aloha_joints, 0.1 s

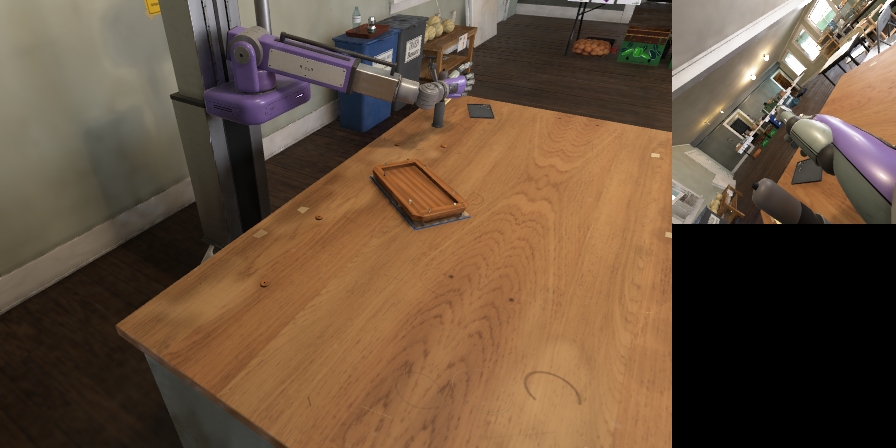R joints -24 77 122 96 -60 -15, 582 465 206, -50 86 -3, 86 50 0, 0, tips 65 95 80, 23 89 109, 5 92 116, -14 87 111, -33 76 96. Torso joints 595. Base. Camera 1160 -1100 698, -47 67 -58, 82 57 -2
[-0.414, 1.342, 0.122, 1.675, -1.055, -0.269, 0.00, 0.065, 0.095, 0.080, 0.023, 0.089, 0.109, 0.005, 0.092, 0.116, -0.014, 0.087, 0.111, -0.033, 0.076, 0.096, 0.595, 0.000, 0.000, 0.000]

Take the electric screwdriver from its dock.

[-0.457, 1.330, 0.110, 1.693, -1.020, -0.287, 0.00, 0.064, 0.095, 0.079, 0.023, 0.089, 0.109, 0.005, 0.092, 0.116, -0.014, 0.087, 0.111, -0.033, 0.076, 0.096, 0.595, 0.000, 0.000, 0.000]
